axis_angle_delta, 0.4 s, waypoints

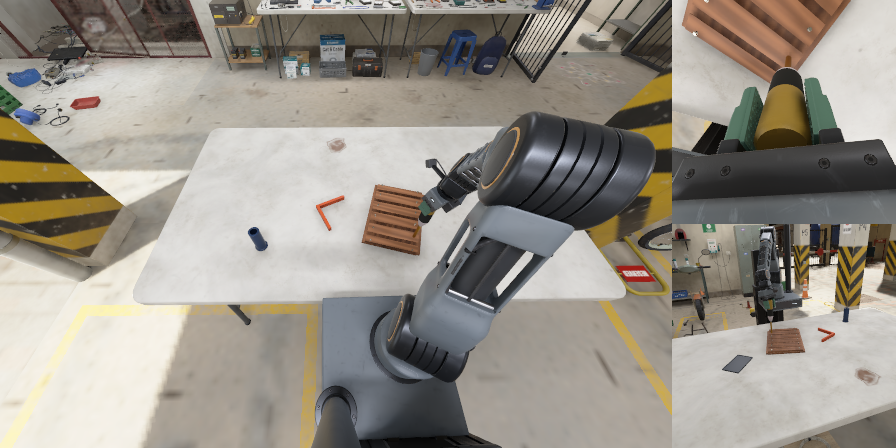R 440 -148 209, 21 11 -97, 47 -88 1, 38. Base. Camera 10 164 773, 55 -2 -83, -3 -100 0

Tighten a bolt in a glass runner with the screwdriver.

position: 0.0 0.0 -0.3; rotation: 0.26 0.96 -0.13 0.2; gripper: 2.8
